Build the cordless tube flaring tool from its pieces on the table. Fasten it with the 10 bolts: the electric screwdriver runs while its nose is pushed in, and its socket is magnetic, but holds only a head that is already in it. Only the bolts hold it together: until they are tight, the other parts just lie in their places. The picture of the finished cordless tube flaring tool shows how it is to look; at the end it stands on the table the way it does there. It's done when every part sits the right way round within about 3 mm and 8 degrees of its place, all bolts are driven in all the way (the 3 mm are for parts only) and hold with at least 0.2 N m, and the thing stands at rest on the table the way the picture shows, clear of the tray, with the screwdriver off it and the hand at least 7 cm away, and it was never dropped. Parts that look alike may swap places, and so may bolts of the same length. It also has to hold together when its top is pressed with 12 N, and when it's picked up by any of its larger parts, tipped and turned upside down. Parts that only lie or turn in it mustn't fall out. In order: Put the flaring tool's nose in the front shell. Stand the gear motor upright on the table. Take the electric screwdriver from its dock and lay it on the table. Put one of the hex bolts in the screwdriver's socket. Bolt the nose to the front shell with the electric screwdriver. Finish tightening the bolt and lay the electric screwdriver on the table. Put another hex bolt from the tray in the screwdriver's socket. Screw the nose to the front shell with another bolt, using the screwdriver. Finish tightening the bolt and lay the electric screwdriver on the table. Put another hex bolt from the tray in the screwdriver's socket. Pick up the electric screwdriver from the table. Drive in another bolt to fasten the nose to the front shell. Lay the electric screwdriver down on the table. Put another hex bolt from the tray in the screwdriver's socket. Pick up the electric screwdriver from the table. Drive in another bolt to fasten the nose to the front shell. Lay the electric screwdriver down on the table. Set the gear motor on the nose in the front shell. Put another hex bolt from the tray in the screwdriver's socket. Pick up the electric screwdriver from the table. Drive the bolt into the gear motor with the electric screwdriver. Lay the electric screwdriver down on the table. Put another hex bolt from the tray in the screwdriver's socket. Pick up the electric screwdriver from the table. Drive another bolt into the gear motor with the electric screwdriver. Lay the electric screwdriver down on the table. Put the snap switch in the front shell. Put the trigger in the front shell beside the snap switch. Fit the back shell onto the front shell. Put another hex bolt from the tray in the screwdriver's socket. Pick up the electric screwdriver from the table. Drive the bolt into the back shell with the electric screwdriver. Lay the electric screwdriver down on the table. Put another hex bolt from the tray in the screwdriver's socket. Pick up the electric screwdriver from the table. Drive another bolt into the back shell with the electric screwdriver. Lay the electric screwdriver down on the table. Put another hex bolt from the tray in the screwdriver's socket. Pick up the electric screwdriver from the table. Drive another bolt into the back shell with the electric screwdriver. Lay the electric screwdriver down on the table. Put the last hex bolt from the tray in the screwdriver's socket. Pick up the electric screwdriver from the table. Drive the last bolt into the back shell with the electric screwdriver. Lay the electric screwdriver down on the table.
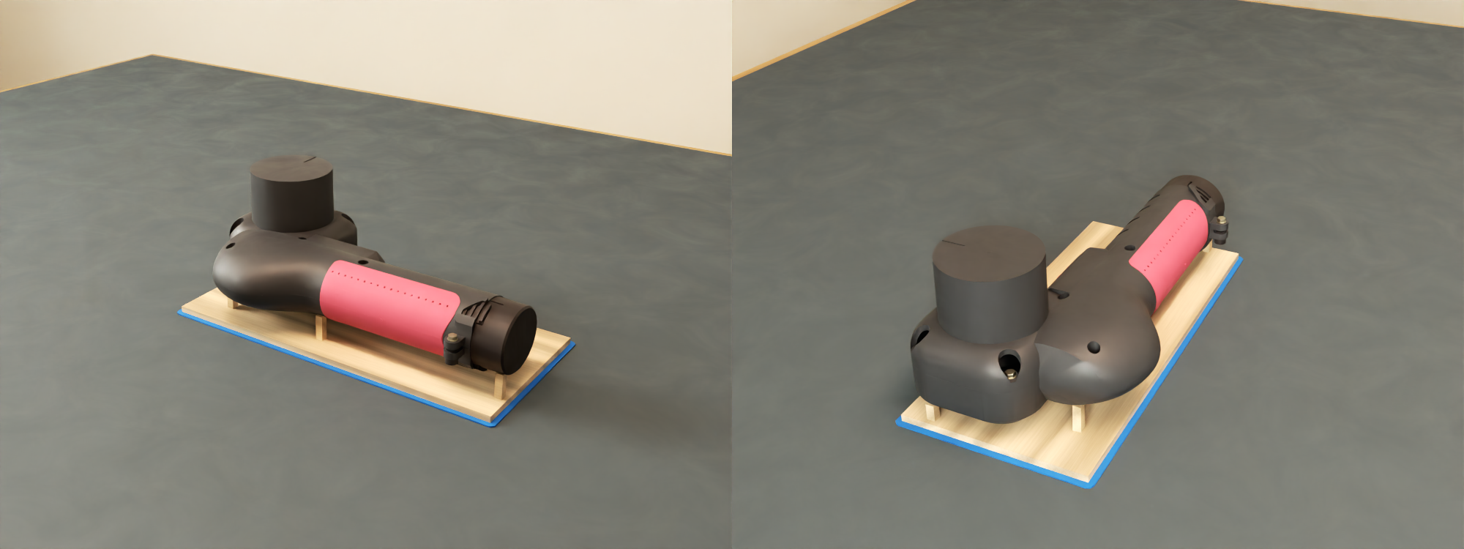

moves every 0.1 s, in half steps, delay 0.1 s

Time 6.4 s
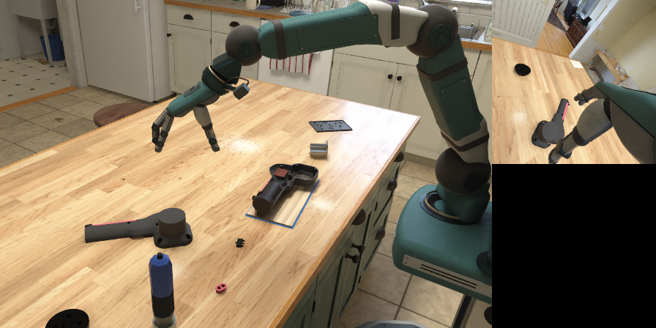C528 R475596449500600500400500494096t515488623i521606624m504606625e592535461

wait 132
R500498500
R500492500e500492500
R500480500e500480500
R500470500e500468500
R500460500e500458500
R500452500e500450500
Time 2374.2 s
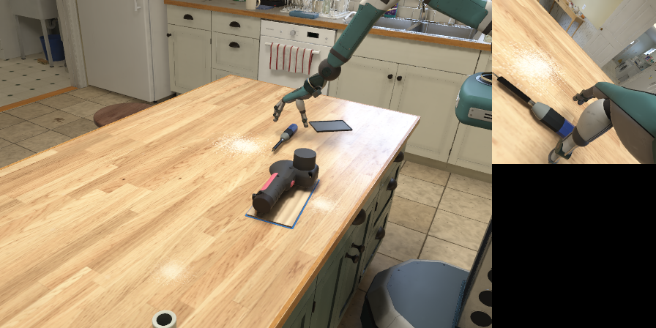C528 R548645610500600500411500545096t515488623i524604625m507606626e619519579

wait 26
Rt500503501i500497501m500497500
R498508496500498500500t500512501i500488500m500488499
R495516490502496500500t500511501i500489500
R491530487502494500500t500513500i500491499m500488500
R489540489t500511500i500490500m500487501
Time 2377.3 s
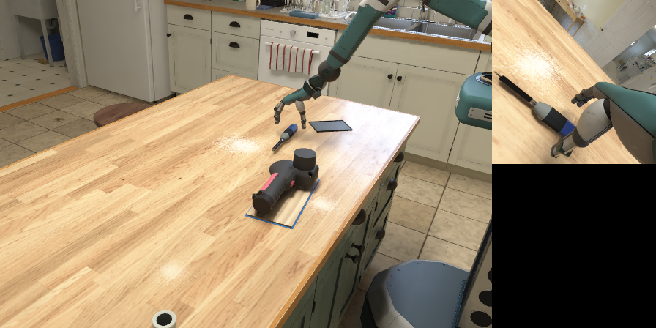C528 R548647609500600500410500544082t515497625i524593626m507596625e618521579

R493540493500498500500t500506500i500495500m500494500
R498530496t500506500i500495500m500495500
R502520498t500503500i500500499
R500512500t500512500i500496500m500494500
Rt501522498i499490500m500489499
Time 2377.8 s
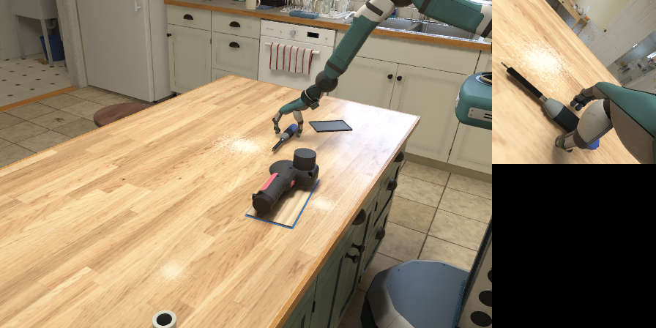C528 R546656608500600501409500542061t515509624i524585625m507585625e615528580

R500502500t501524497i499488500m499488498
Rt500499500i500497500m500497500
Rt499493501i501495500m500496501
Ri501496500m500497501
hold
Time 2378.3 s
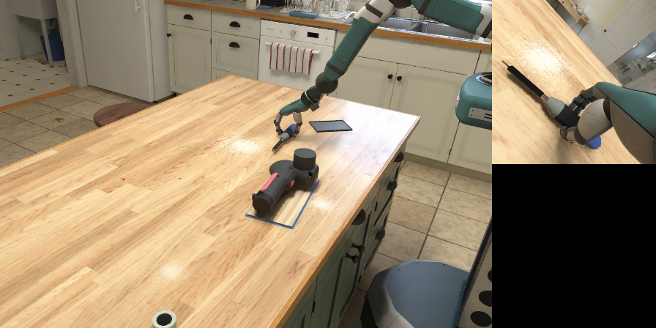C528 R546656608500600501409500542039t515521624i523576625m506576625e615528580

Rt500499500i500495500m500495500
Ri500495500m500495500
Ri500495500m500495500
Ri500495500m500495500
Rt501507499i500498499m500498499
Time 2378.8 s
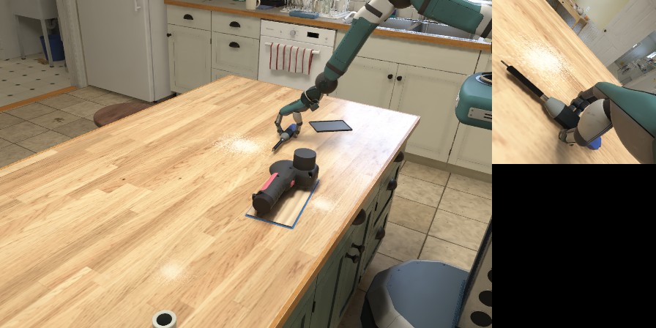C528 R546656608500600501409500542035t515518624i524568625m506568625e615528580

Rt501517497i499494498m500494497
Rt502527493i498489496m500490495
Rt502528492i498486496m499487495
Rt503528491i498484495m499485494
hold
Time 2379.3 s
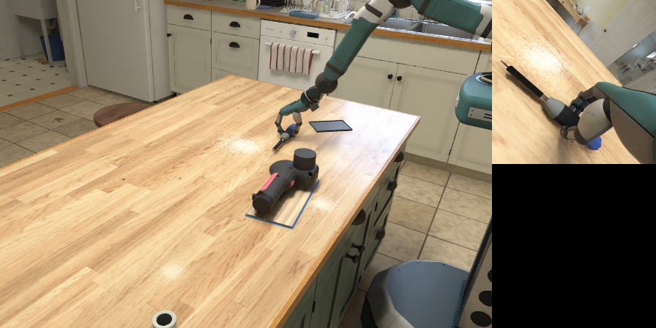C528 R546656608500600501409500542026t515525624i524566625m506566625e615528580

hold
hold
hold
hold
hold
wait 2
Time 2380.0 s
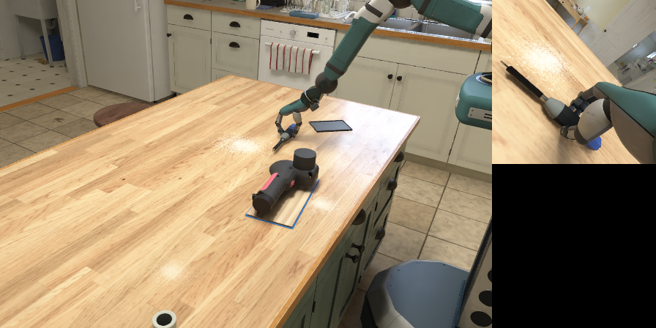C528 R546656608500600501409500542026t515525624i524566625m506566624e615528580

hold
R498488496500498500500
R497466492
R485440485502492498500m499486495
R468420477508484497500
R449420467514472497500
R433432458520460496500t502529490
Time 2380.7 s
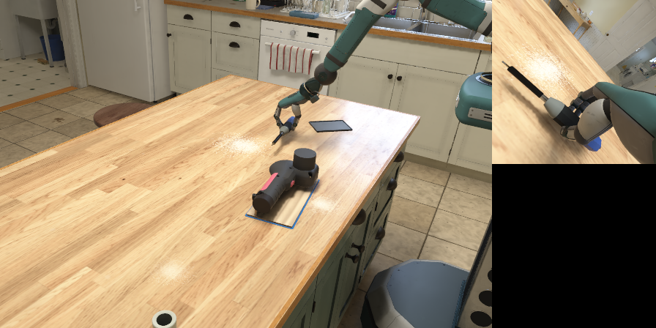C528 R543646605501600503407500536026t516524624i524566625m506566625e617521576

R426444447525454494500
R427450439524454496500
R432456432522456500500
R434460426522458502500
R439462422522460504500
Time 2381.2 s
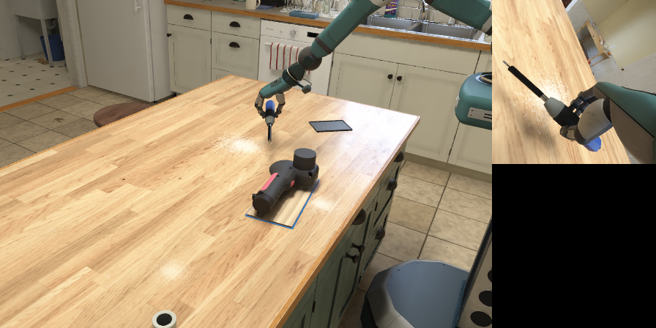C528 R524631591498597525400500495026t516524624i524566625m505565625e614518565

R441462420522460506500
R447458417521462508500
R450456413521462508500
R454456410521464510500t501529490
R460462406521464512500
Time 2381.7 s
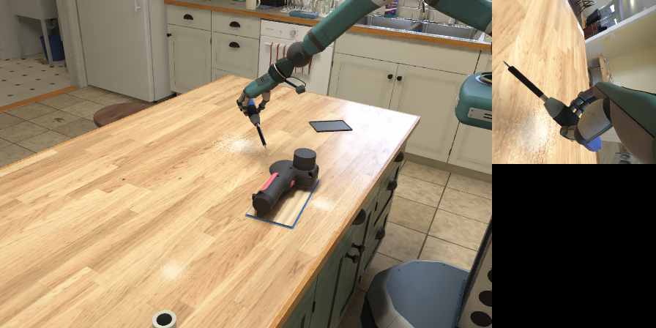C528 R508621571482589541408499461026t516524624i524566625m505565625e612518554

R468464405521466514500
R474464405521466516500m500486494
R480466406521466516500
R484466404522468518500
R491466403522468522500
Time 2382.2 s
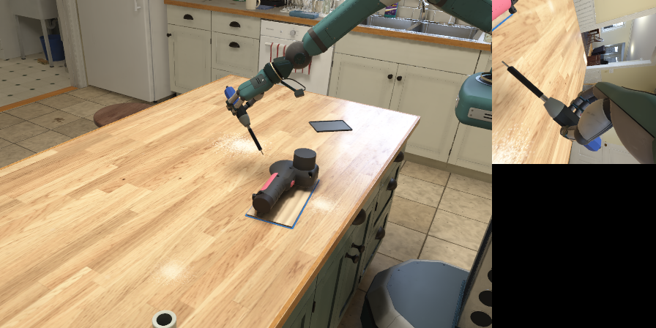C528 R500612550460578548423499437026t515524624i524566625m506566625e613517545

R499462401520470524500
R507462402520470526500
R513464405522472528500
R519466405521472530500
R524472406521474534500
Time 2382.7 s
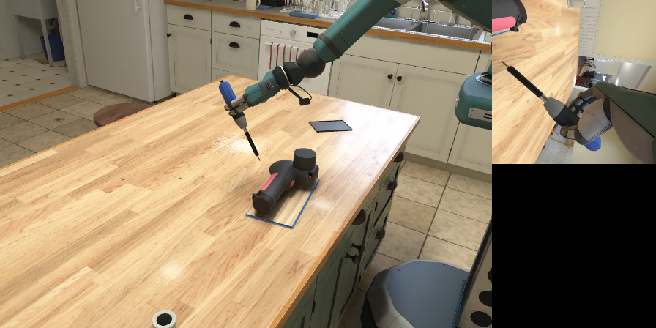C528 R499602523429554545445499416026t515524624i524566625m506566625e616512533

R532476409519474538500
R542482411519476540500
R552490416520478544500
R559500421518480546500
R552516430515484539500
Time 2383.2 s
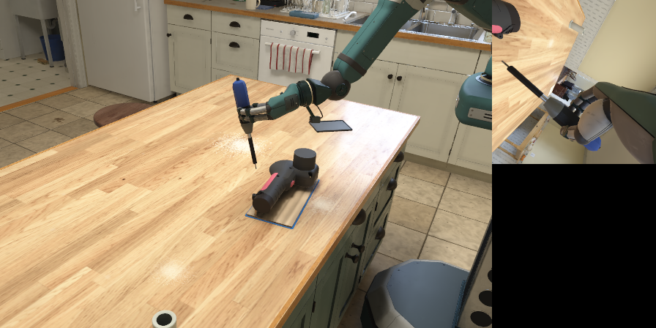C528 R508596499408517534465499406026t516524624i524566625m506566625e618514523

R531532447510488527500
R513540463505494514500
R504534478501496506500
R503520488
R502508496t501529490
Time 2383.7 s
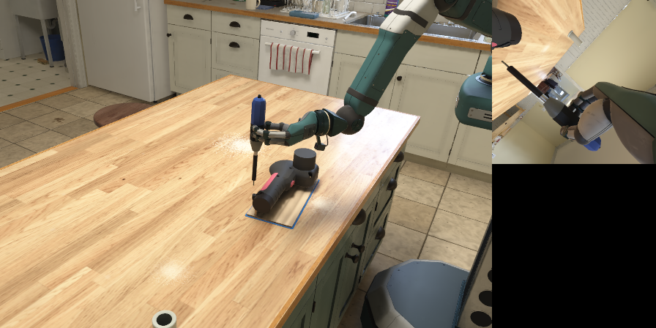C528 R514603488404499528472499404026t516524624i524566625m506566625e615524517

hold
R500498500
hold
hold
hold
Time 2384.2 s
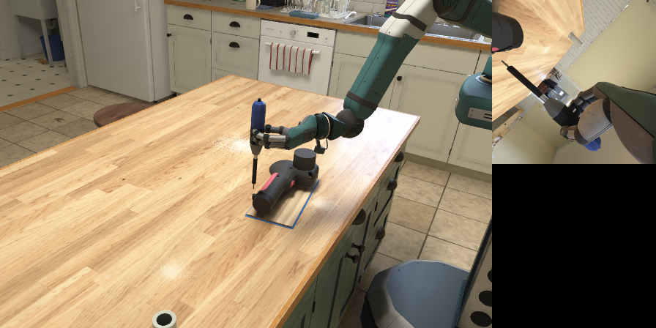C528 R514604488404499528472499404026t515524624i524566625m506566625e614524517

hold
Rt500529490
hold
hold
hold
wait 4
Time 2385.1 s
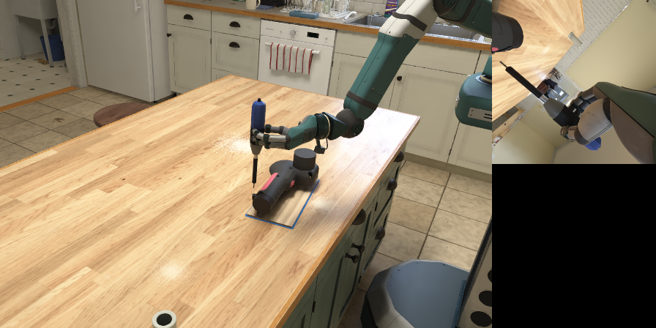C528 R514604488404499528472499404026t515524624i524565625m506566625e614524517

Rt501529490
hold
hold
hold
hold
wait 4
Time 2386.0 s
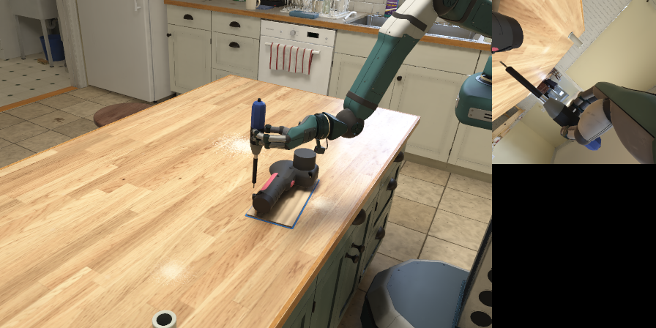C528 R514604488404499528472499404026t515524624i524565625m506566625e614524517

Ri498486496
hold
hold
Ri498485495
hold
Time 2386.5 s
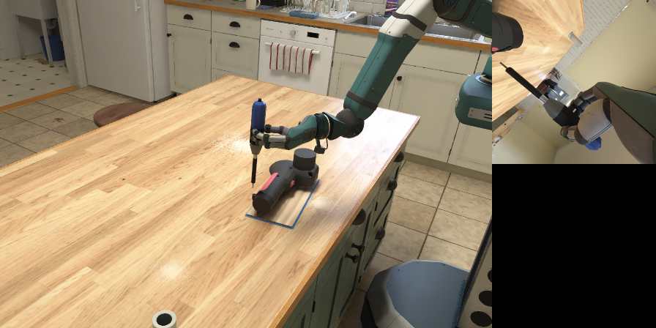C528 R514604488404499528472499404026t515524624i524565625m506566625e614524517

hold
Rt502529490
hold
hold
hold
hold
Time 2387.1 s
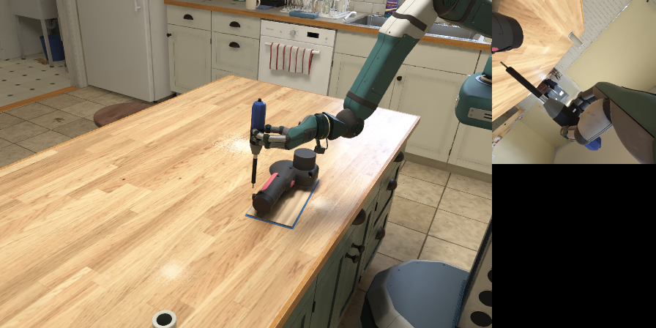C528 R514604488404499528472499404026t515524624i524565625m506566625e614524517

hold
hold
hold
hold
hold
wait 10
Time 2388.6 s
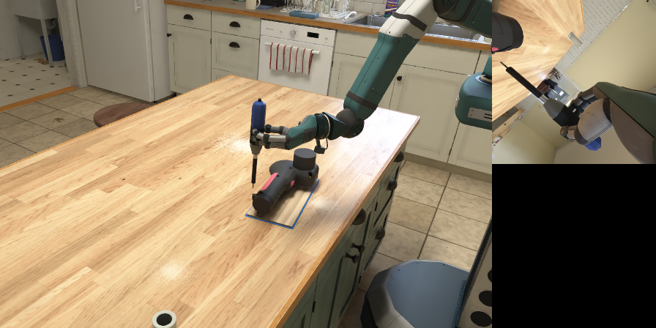C528 R514604488404499528472499404026t515524624i524565625m506566625e614524517

hold
hold
hold
hold
hold
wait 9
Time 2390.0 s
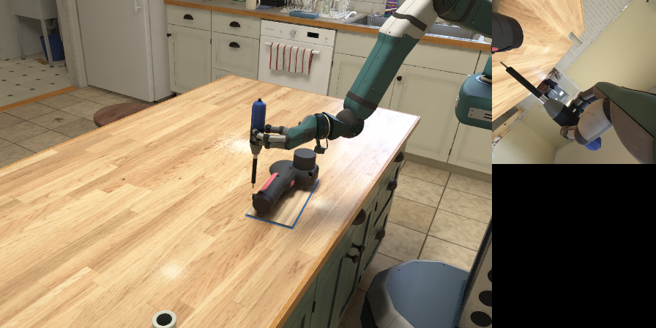C528 R514604488404499528472499404026t515524624i524565625m506566625e614524517

Rm500487495
hold
hold
Rm499486494
hold
hold
